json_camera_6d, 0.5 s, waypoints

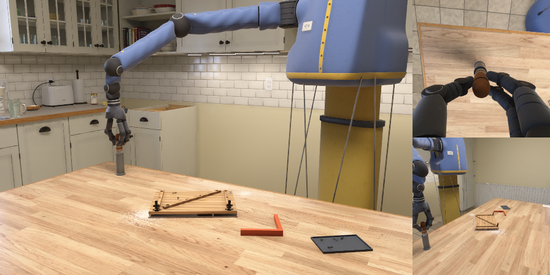R -426 21 1804, 6 97 22, 85 7 -53, 18, tips 0 -25 175, 15 19 176, -15 13 176. Base. Camera 523, 0 -98 -19
{"arm": {"position": [-0.426, 0.021, 1.804], "rotation": [0.529, -0.215, 0.821, 0.846, 0.065, -0.529], "gripper": 0.018, "thumb": [0.000, -0.025, 0.175], "index": [0.015, 0.019, 0.176], "middle": [-0.015, 0.013, 0.176]}, "base": [0.000, 0.000, 0.000]}

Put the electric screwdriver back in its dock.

{"arm": {"position": [-0.426, 0.021, 1.804], "rotation": [0.529, -0.213, 0.821, 0.846, 0.066, -0.528], "gripper": 0.026, "thumb": [0.000, -0.029, 0.175], "index": [0.015, 0.023, 0.177], "middle": [-0.015, 0.017, 0.176]}, "base": [0.000, 0.000, 0.000]}
